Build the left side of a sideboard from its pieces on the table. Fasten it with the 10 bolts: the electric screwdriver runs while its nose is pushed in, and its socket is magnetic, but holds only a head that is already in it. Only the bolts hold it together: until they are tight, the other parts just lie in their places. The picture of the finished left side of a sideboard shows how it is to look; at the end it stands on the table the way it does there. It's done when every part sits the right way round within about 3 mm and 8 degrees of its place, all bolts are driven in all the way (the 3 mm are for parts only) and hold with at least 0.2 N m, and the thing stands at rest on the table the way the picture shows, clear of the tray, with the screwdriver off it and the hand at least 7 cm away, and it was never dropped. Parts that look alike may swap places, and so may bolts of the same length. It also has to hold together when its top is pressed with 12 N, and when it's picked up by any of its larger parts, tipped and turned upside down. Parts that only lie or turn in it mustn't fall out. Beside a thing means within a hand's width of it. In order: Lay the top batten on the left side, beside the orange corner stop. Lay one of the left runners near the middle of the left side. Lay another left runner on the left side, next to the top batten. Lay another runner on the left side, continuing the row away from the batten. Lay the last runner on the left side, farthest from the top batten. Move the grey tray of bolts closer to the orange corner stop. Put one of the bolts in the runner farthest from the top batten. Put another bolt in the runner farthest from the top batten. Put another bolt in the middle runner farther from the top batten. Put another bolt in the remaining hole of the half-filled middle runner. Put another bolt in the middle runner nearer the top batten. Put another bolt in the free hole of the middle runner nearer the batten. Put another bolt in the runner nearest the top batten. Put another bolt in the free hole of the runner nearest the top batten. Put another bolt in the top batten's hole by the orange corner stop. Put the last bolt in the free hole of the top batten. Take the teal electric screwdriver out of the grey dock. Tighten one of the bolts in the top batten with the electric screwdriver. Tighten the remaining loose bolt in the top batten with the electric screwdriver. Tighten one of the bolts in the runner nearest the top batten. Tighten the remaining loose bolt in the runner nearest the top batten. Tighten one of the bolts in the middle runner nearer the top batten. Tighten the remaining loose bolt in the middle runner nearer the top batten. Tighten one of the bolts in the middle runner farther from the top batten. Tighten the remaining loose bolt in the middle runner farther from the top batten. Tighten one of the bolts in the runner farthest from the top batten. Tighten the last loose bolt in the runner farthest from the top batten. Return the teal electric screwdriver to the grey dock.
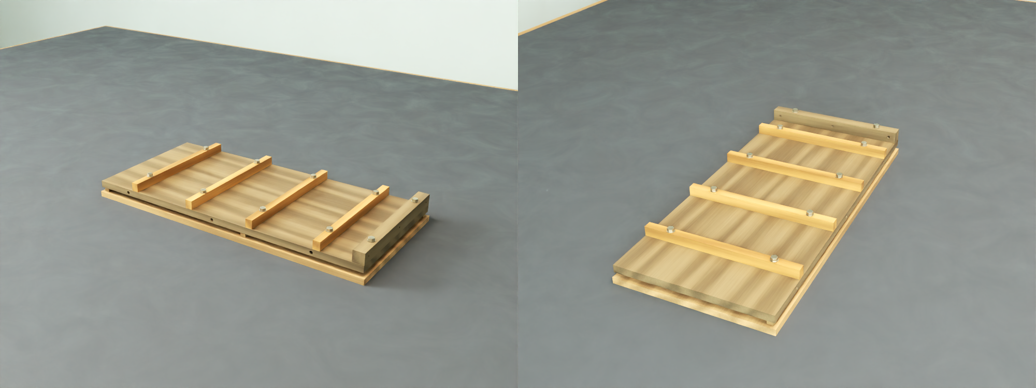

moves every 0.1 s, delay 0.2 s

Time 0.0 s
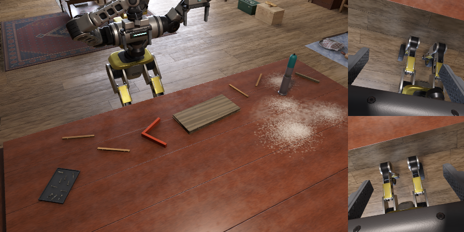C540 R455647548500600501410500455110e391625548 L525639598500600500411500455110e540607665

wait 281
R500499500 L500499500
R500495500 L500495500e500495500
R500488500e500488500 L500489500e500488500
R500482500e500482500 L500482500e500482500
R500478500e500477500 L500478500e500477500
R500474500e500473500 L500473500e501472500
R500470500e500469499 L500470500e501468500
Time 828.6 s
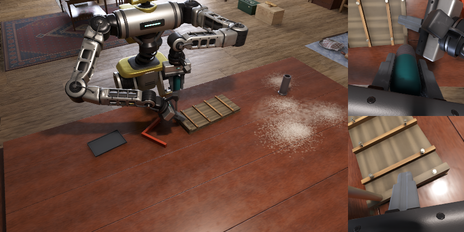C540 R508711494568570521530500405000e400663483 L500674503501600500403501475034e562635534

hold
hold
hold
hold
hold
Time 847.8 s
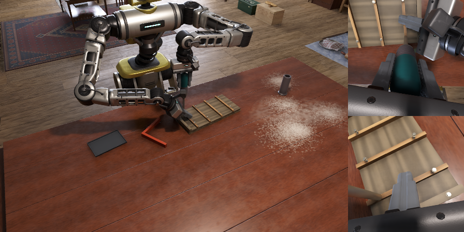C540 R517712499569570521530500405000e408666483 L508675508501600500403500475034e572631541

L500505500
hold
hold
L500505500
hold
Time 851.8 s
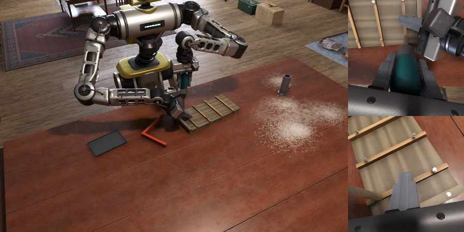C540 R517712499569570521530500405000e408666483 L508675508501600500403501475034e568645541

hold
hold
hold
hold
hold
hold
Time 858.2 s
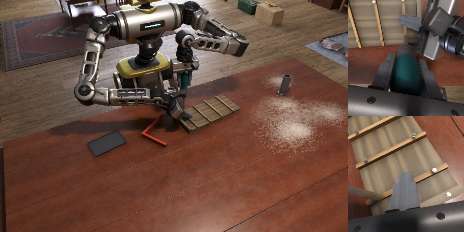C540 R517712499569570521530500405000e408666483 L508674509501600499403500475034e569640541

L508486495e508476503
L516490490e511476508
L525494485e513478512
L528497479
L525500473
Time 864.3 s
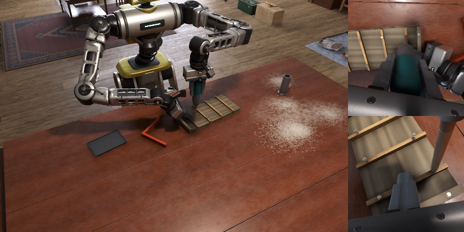C540 R517712499569570521530500405000e408666483 L521671488500600500403500475034e570628540

L500507500
L500507500
hold
hold
L500505500
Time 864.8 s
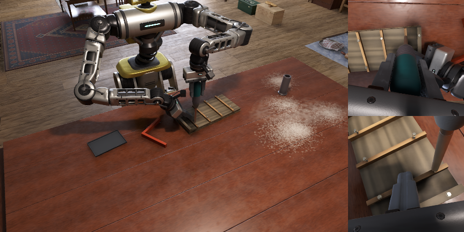C540 R517712499569570521530500405000e408666483 L521673488500600500403500475034e570629540

L500505500
L500506500
hold
hold
hold
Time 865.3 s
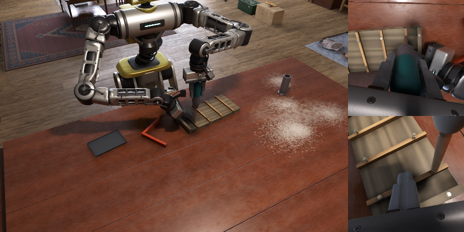C540 R517712499569570521530500405000e408666483 L521674488501600500403501475034e570629540

L501506500
hold
hold
L500506500
hold
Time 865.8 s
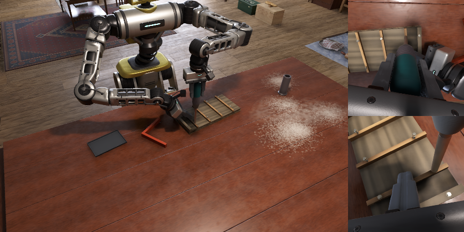C540 R517712499569570521530500405000e408666483 L521674488500600500403500475034e571629540

hold
hold
L500506500
hold
hold
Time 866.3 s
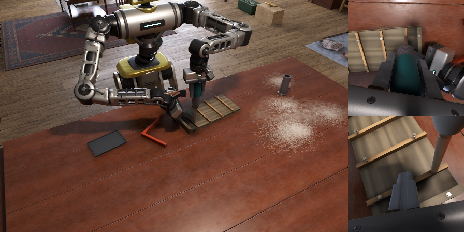C540 R517712499569570521530500405000e408666483 L521674488501600500403500475034e570629540

L501506500
hold
L500506500
L500507500
hold
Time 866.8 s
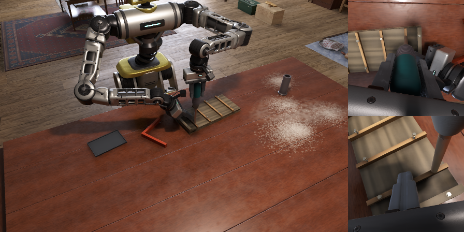C540 R517712499569570521530500405000e408666483 L521674488500600500403500475034e570629540

hold
hold
L501506500
hold
hold
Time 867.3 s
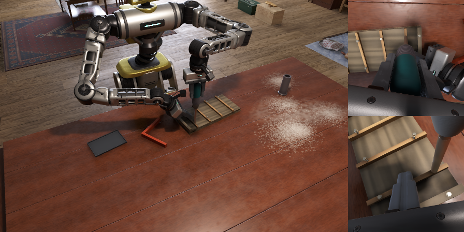C540 R517712499569570521530500405000e408666483 L521674488500600500403500475034e570630540

L500506500
hold
hold
hold
hold
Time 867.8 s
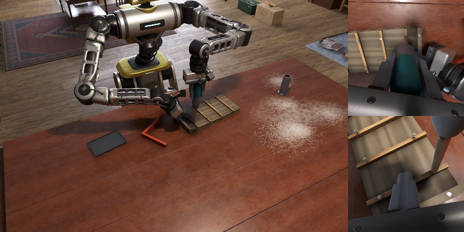C540 R517712499569570521530500405000e408666483 L521675488501600500403500475034e570630540

hold
hold
hold
hold
hold
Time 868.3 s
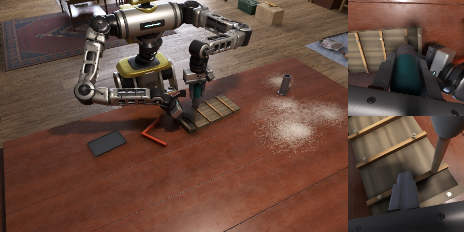C540 R517712499569570521530500405000e408666483 L521675488501600500403500475034e570630540

L500506500
hold
hold
hold
hold
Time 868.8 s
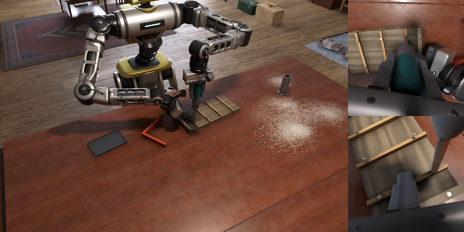C540 R517712499569570521530500405000e408666483 L521675488501600500403501475034e570630540

hold
L501506500
hold
L500506500
L500506500
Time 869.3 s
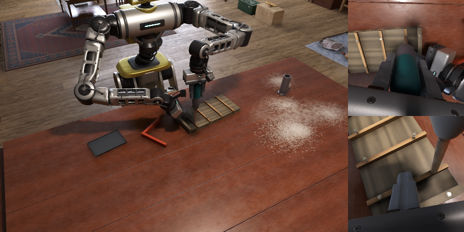C540 R517712499569570521530500405000e408666483 L521675488500600500403500475034e571630540

hold
L500507500
hold
L500506500
hold
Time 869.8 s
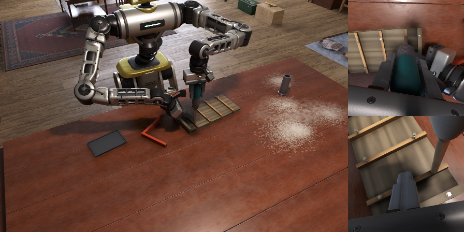C540 R517712499569570521530500405000e408666483 L521675488501600500403501475034e570630540

hold
hold
hold
hold
hold
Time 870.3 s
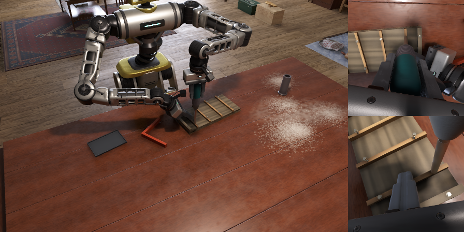C540 R517712499569570521530500405000e408666483 L521675488501600500403501474034e570630540

hold
Le473579499
hold
L503507500
hold
hold
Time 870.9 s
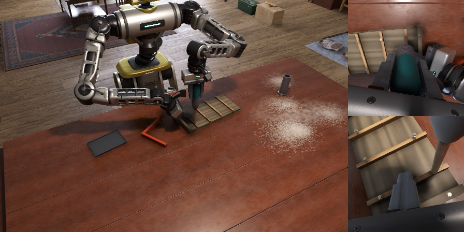C540 R517712499569570521530500405000e408666483 L520675488502600500403502476034e564646538

hold
L500506500
hold
hold
hold
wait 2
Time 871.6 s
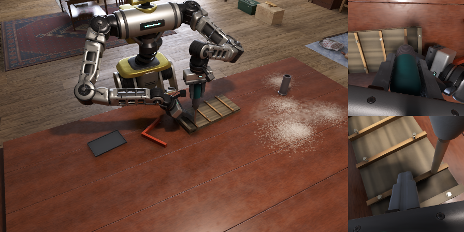C540 R517712499569570521530500405000e408666483 L521675488500600500403500475034e564649539

L500505500
L500503500e504496501
L500499500
L500495500e504490500
L500491500
R499505500 L501486501e505486498
R499501501 L503485502e508482500
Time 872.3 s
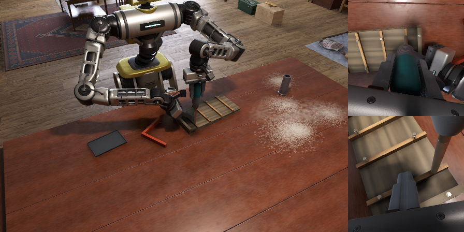C540 R517712499569570521530500405000e408666483 L521674488500600500403500475034e565645539

R499497501 L508488503e511481504
R505492504 L516491507e517480512
R512488508 L523495511e522479518
R520490513 L526498513e524479523
R526496517 L526500513e521481524
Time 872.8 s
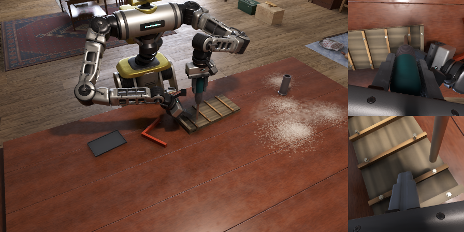C540 R517710500568570521530501404000e409665483 L525668490500600500403500475034e570637541

R526501517 L520500510e515485519
R521507514 L513500506
R512511508 L506500503e505495505
R506510504
R503508501
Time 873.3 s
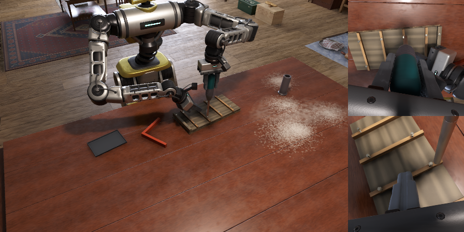C540 R529709508567571522530501405000e421667485 L536668496500600500403500475034e579629551

R502505500
R500505500
R500506501
hold
hold
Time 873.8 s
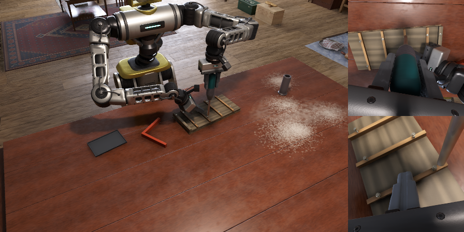C540 R531712509568570522530500405000e423671485 L536668496500600500403500475034e580628552

hold
hold
hold
hold
hold
